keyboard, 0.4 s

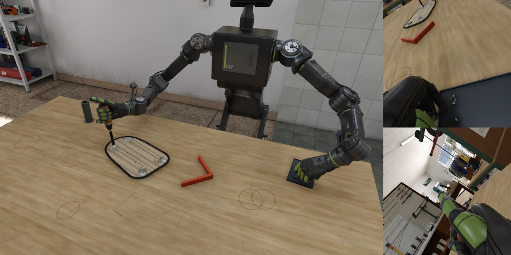R -368 523 913, -13 -16 -98, -99 -5 14, 0, tips 66 95 79, 21 32 67, 6 29 60, -11 27 59, -29 44 74. L 436 710 751, 3 99 15, 98 0 -17, 4, tips 18 -33 107, 18 -60 108, 6 -44 74, -10 -40 66, -21 -39 60. Base. Camera 728, 0 54 84, 100 0 0

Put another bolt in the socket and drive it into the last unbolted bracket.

L> d1 f3 w2 q5 x1
